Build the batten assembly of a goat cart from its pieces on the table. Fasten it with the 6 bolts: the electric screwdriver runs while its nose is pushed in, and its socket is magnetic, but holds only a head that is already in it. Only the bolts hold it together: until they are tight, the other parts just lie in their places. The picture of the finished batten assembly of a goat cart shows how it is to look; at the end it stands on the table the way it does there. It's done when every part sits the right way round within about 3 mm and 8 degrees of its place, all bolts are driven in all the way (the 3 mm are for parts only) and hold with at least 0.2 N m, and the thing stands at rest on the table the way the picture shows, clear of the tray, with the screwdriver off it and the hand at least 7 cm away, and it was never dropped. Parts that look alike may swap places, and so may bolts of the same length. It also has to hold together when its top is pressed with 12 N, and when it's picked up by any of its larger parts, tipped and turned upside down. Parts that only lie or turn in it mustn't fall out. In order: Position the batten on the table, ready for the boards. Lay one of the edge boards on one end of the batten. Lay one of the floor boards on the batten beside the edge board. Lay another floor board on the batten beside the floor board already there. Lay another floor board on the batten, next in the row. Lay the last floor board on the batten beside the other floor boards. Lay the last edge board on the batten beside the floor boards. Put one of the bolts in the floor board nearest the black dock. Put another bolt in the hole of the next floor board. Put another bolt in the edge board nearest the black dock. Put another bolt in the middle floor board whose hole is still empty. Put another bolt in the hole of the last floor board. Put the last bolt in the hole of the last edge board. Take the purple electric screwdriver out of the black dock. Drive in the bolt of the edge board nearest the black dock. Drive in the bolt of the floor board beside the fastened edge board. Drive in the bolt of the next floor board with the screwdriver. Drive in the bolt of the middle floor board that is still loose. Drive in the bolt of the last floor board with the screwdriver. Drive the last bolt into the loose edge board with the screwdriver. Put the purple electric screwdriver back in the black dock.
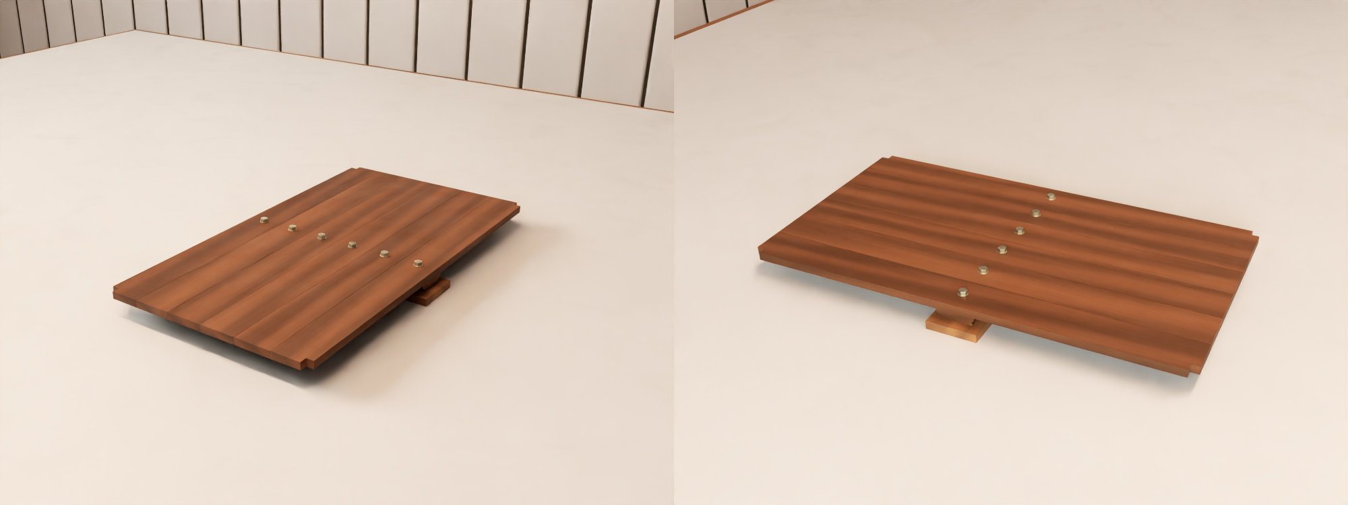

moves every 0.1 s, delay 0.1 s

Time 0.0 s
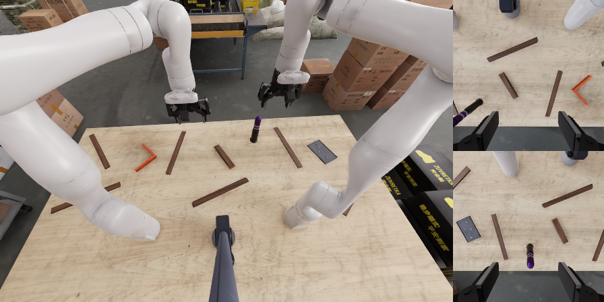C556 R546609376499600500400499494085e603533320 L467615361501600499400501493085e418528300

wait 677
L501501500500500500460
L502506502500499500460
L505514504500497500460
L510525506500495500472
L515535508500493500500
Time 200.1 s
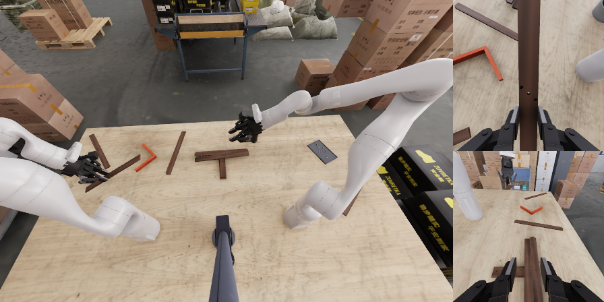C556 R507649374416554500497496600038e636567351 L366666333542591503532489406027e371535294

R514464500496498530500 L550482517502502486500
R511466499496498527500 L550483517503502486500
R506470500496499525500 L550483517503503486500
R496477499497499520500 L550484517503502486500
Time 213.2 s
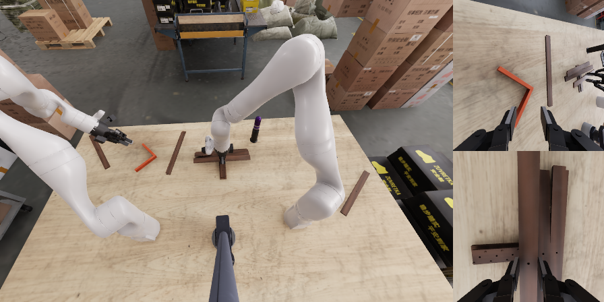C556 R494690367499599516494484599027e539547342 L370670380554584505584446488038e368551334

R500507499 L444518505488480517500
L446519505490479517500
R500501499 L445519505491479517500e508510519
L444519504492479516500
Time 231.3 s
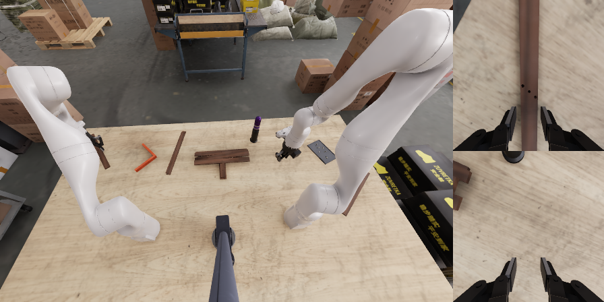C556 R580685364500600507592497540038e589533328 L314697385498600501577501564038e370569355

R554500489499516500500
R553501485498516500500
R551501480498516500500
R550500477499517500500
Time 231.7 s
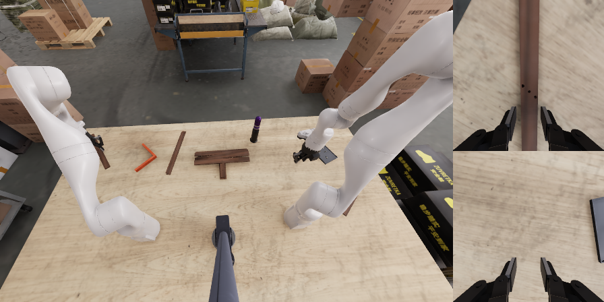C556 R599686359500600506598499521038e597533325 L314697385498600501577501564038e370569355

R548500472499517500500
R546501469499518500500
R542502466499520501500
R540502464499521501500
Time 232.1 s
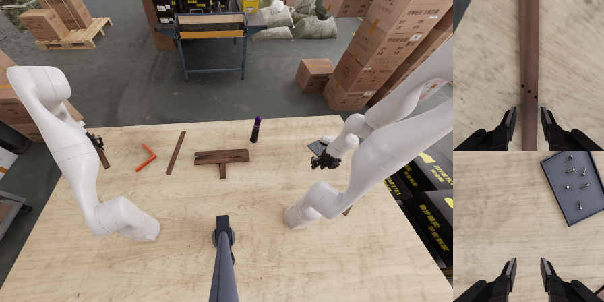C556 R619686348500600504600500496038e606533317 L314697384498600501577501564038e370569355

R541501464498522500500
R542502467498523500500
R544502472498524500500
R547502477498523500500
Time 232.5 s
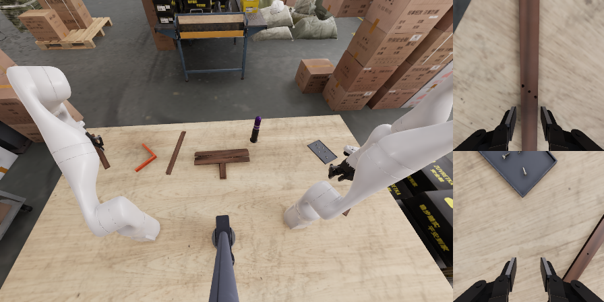C556 R635686333500600502594501465038e613534310 L314697384498600501577501564038e370569355

R548501482498522500500
R546504486498520500500
R539508490499516499500
R529514493499511499500
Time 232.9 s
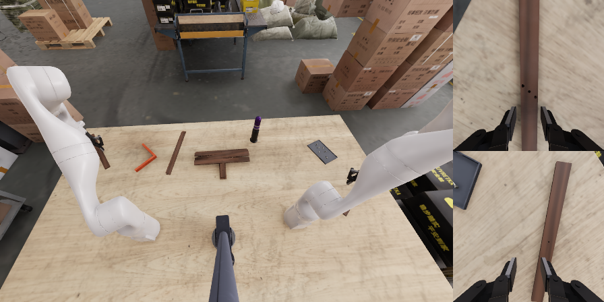C556 R655687325500600500578500437038e622538309 L314697385498600501577501564038e370569355

R517517496499507500500
R508517498
R503513499
R501509500500500499500
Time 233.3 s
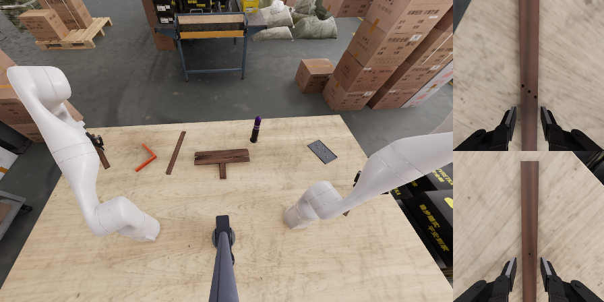C556 R663694323500600499570499428038e632544312 L314697385498600501577501564038e370569355

hold
hold
R499500500
hold
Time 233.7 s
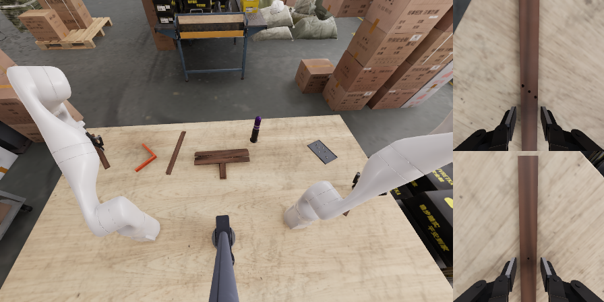C556 R663696323500600499570499428038e633545312 L314697384498600501577501564038e370569355

R500500500
hold
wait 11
R500503501
R501506501
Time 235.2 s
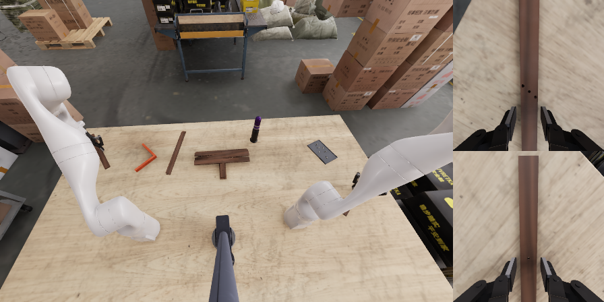C556 R663696323500600499570499428038e633545312 L314697385498600501577501564038e370569355

R500508501
R501507500
hold
R500501500500500500480
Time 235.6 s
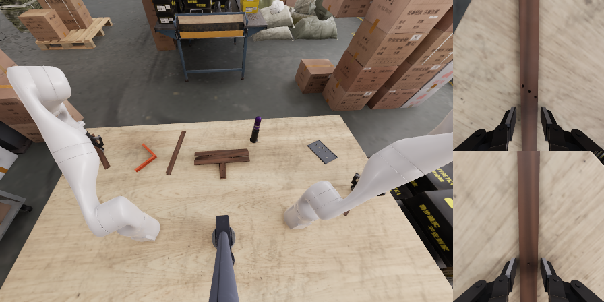C556 R663699323500600499570499428038e636547313 L314697384498600501577501564038e370569355

hold
hold
R500500500
hold
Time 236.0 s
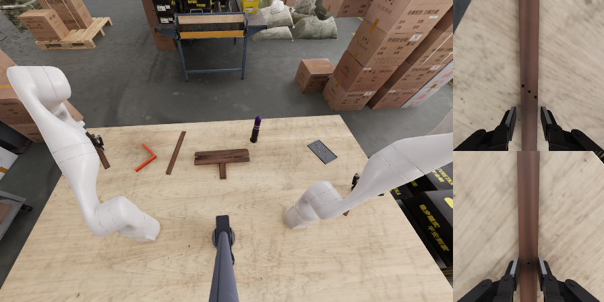C556 R663699323500600499570499428028e635547313 L314697384498600501577501564038e370569355

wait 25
R500498500
R500495500
R500489500
R499482500
R495475502499500503500
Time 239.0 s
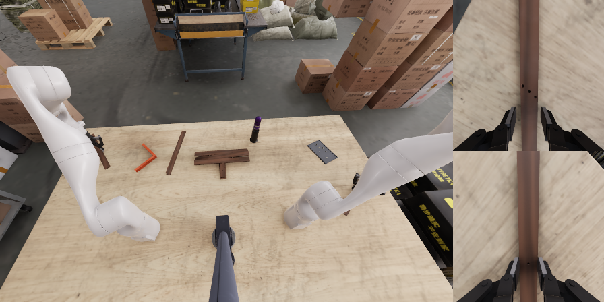C556 R663696323500600499570499428028e632544312 L314697384498600501577501564038e370569355

R487471505498499506500
R479471509498499510500
R471474511497499514500
R465477513496498517500
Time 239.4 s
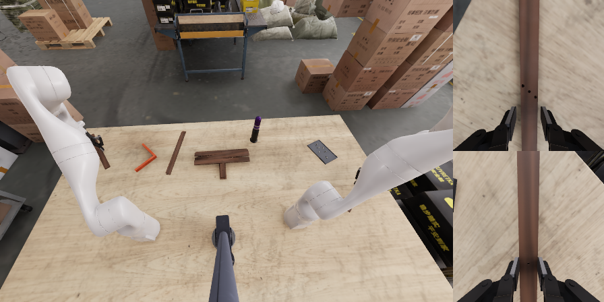C556 R658686325493600497570503429028e625540311 L314697385498600501577501564038e370569355

R460479515495498519500
R457480516495498521500
R453480517495498523500
R451479518495498524500
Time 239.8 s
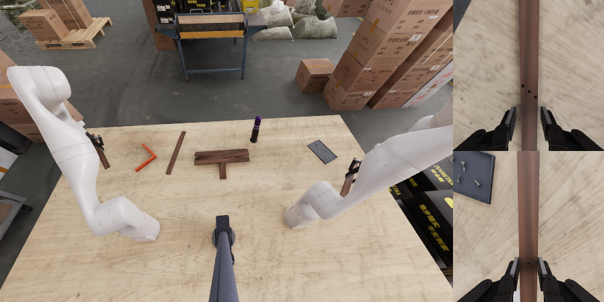C556 R643676331469595491570516430028e624540314 L314697385498600501577501564038e370569355

R451477518496498524500
R451477518496498524500
R451476519496498524500
R451476519495498525500
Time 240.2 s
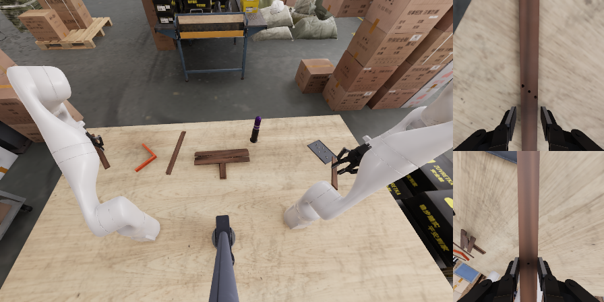C556 R623666338441580485564534431028e629544320 L314697385498600501577501564038e370569355

R452476519496499525500
R452476519496499524500
R452476519496499524500
R452476518496499524500e518524519
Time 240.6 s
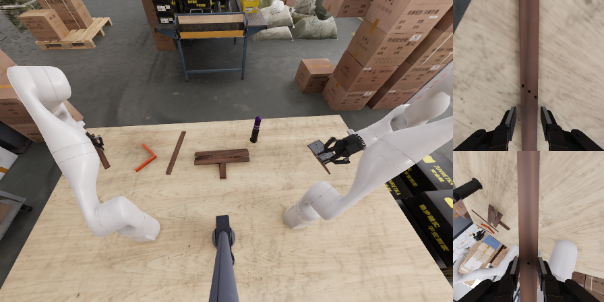C556 R603656346419555479552549430028e635551328 L314697385498600501577501564038e370569355

R453476518497500525500
R453476518497500524500
R458478516497500521500
R465482514497500518500
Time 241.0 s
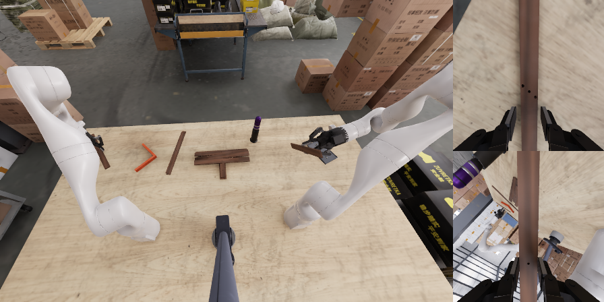C556 R584646354406525475535560428028e640560336 L314697385498600501577501564038e370569355

R476487510498501513500
R484492506498501509500
R492496503
hold
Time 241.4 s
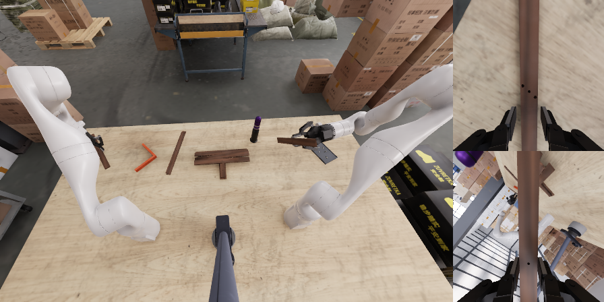C556 R573640358403505475523563426028e643567343 L314697384498600501577501564038e370569355

hold
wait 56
R499500500
R495503500500500498500
R489506500499501494500
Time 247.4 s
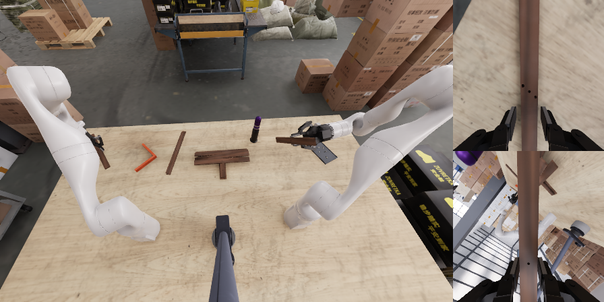C556 R572640359403505475522563426028e642567343 L314697384498600501577501564038e370569355

R480511500498502488500
R471516500496502482500
R462521499495504477500
R457523499495506473500
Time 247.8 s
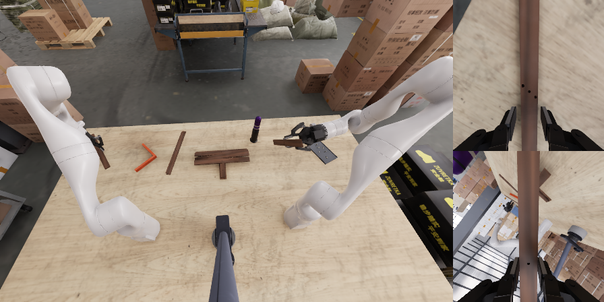C556 R564644359405518477530556423028e635560343 L314697385498600501577501564038e370569355

R456523498496507472500
R457523498496508472500
R460522499497509474500
R463520499498509476500
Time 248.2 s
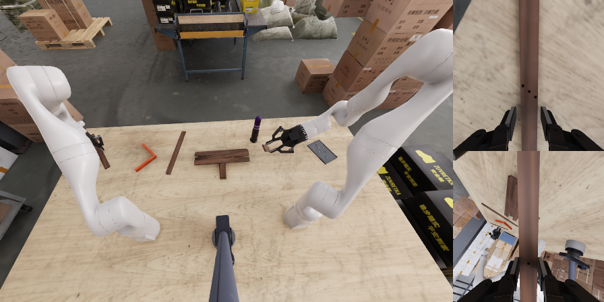C556 R544655358418554482541534415028e605541337 L314697384498600501577501564038e370569355

R466518500499509478500
R469516499499509481500
R473514500500508483500
R474513500501508485500
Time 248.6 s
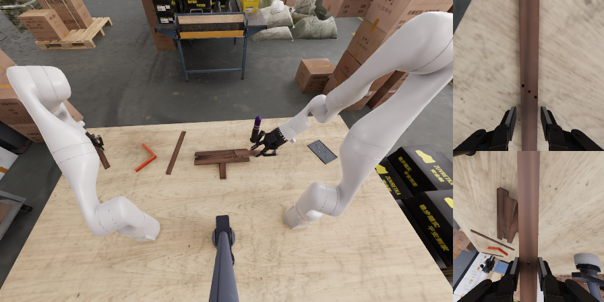C556 R531662358433573488539521410028e591535331 L314697384498600501577501564038e370569355

R476511500501507486500e465492485
R480510499501507488500
R483508500501506490500e473496489
R484508500501505491500
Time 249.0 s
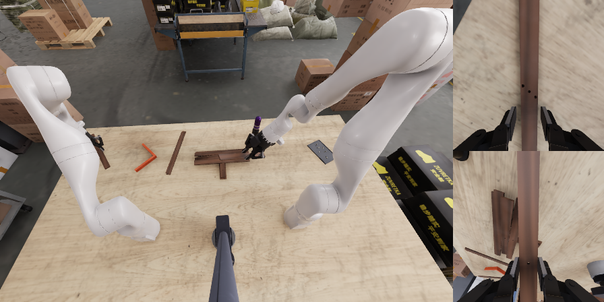C556 R521668358448585495533514407028e578532326 L314697384498600501577501564038e370569355

R484507501501505491500e475499492
R485507500501505491500
R485508500501505491500e472500491
R485508500501505491500
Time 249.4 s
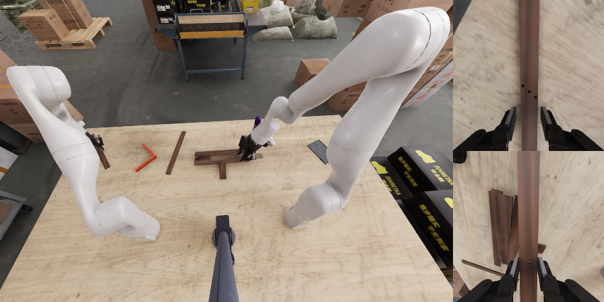C556 R515671358459591499527511404028e568531324 L314697385498600501577501564038e370569355

R484508500502505491500
R485508499502506492500e467503489
R485509500502506492500
R485508500502505492500
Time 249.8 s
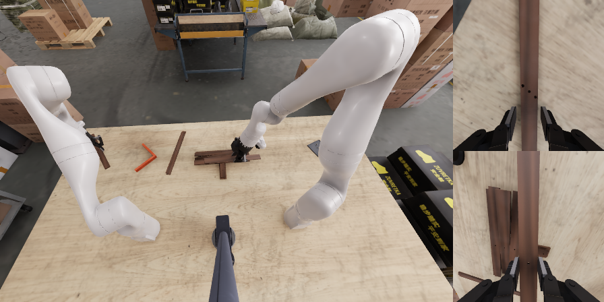C556 R508675359470595503521510403028e556532320 L314697385498600501577501564038e370569355

R483509499502505491500e460508484
R482511499502506490500e452512479
R481513499503507490500e446517475
R480515500503507490500
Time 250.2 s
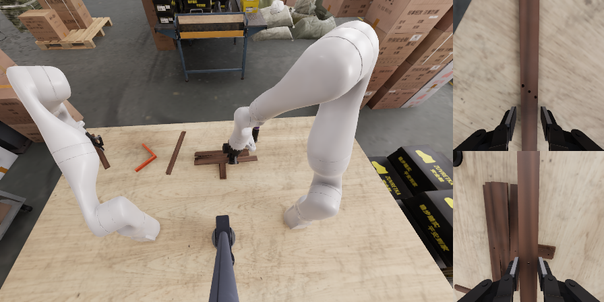C556 R501679359484598508513510401028e534537312 L314697385498600501577501564038e370569355

R482518500503506490500
R485522501503505492500
R491523500502503495500
R496520500
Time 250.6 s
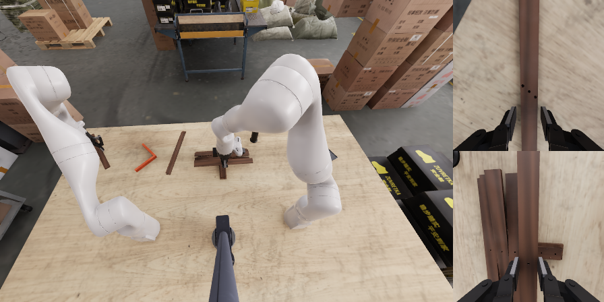C556 R494686359497599512506512401028e519544306 L314697385498600501577501564038e370569355

R499514500
R500509501
R500505500
hold
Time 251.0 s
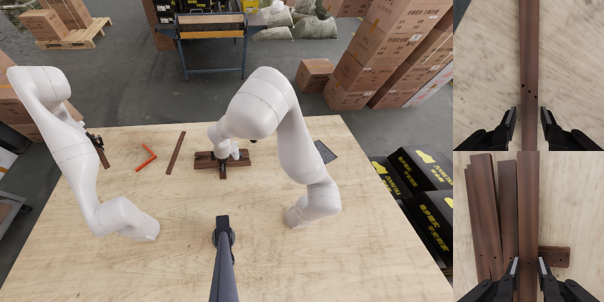C556 R493693359499599513505513401028e513549308 L314697384498600501577501564038e370569355

hold
hold
hold
hold
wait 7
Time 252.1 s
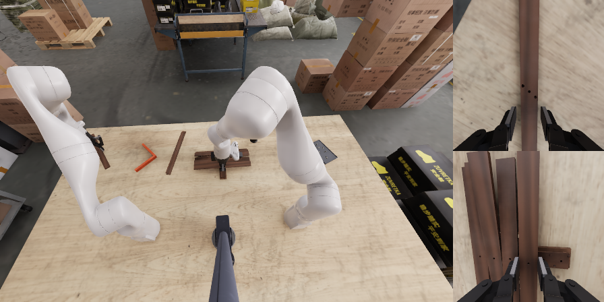C556 R493693359498599513505513401028e514549308 L314697385498600501577501564038e370569355

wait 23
R500500501
R499502502
R499503502
R499503502
R500502501
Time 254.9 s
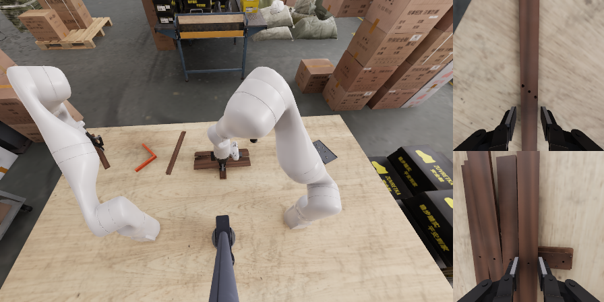C556 R493694360498599513505513401028e513549309 L314697385498600501577501564038e370569355

R500502501
R500502500
R500502500
hold
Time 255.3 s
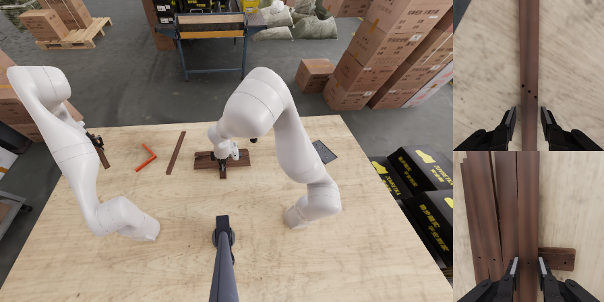C556 R493695360498599513505513401028e512550310 L314697385498600501577501564038e370569355

hold
hold
hold
R500500500
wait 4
Re496502494
hold
hold
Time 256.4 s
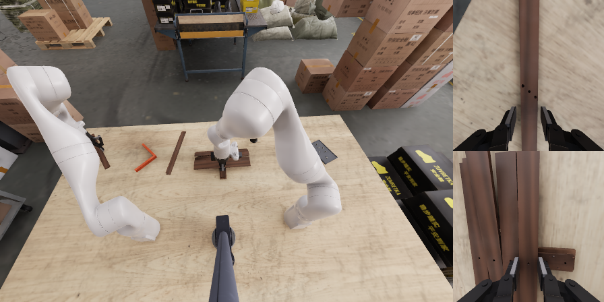C556 R493695360498599513505513401028e512550309 L314697384498600501577501564038e370569355

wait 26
R500500500500500500515
R500500500500500500505
hold
hold
hold
hold
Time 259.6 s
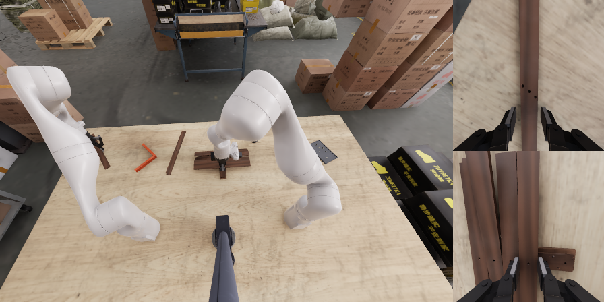C556 R493695360498599513505513401031e511551308 L314697385498600501577501564038e370569355

R500499500
R500497500
R500496500
hold
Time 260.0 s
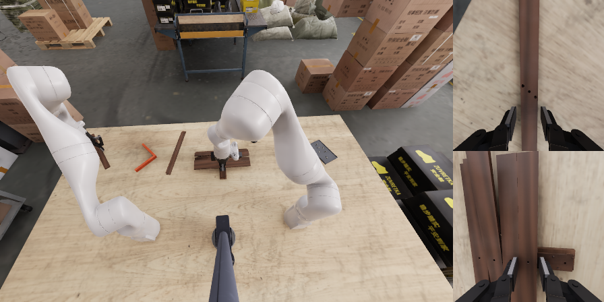C556 R493694360498599513505513401033e512550308 L314697385498600501577501564038e370569355

hold
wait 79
L501503500
L502506499
L502508499500500499500
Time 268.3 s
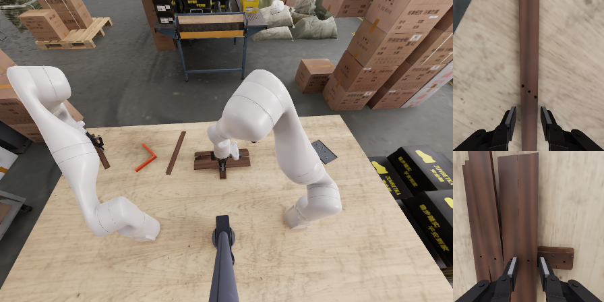C556 R493694360498599513505513401033e512550308 L314697385498600501577501564038e370569355

L501507500
L500504500
L501502500500500500480
L500500500
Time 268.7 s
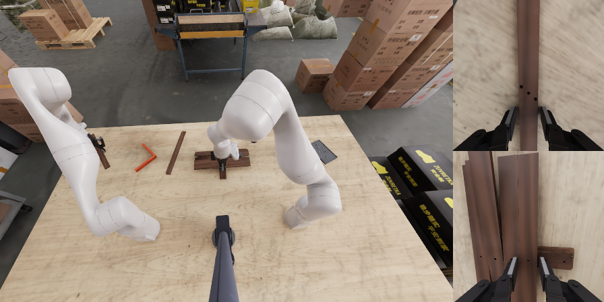C556 R493694360498599513505513401033e512550308 L315700384499600501577500564038e369570356

hold
hold
hold
hold
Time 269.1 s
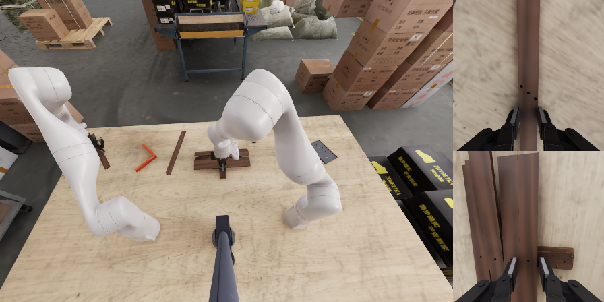C556 R493694360498599513505513401033e512550308 L315700384499600501577500564027e369570356

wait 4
Le493497493
hold
hold
hold
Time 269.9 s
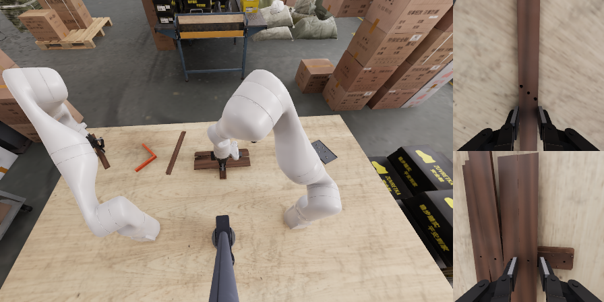C556 R493694360498599513505513401033e512550308 L315700384499600501577500564027e367569354

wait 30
R500499500 L500498500
R500495500 L500495500
R500489500500500501500 L500488500
R500481500500499502500 L502481500
